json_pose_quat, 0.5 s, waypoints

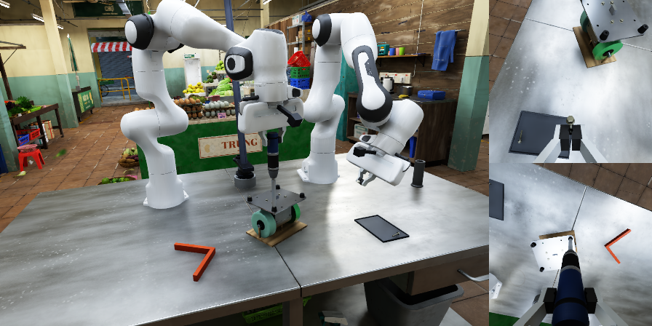R 510 -41 334, 1 1 -100, 31 -95 0, 31. L 494 267 161, 1 -60 -80, -98 -18 13, 3. Camera 1300 -319 541, -92 23 -31, 25 97 -5
{"right": {"position": [0.510, -0.041, 0.334], "rotation": [0.003, -0.987, -0.158, -0.006], "gripper": 0.031}, "left": {"position": [0.494, 0.267, 0.161], "rotation": [0.247, 0.740, -0.592, 0.201], "gripper": 0.003}}

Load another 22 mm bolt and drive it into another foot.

{"right": {"position": [0.510, -0.042, 0.325], "rotation": [0.005, -0.987, -0.158, -0.005], "gripper": 0.000}, "left": {"position": [0.490, 0.253, 0.188], "rotation": [0.261, 0.658, -0.656, 0.261], "gripper": 0.000}}
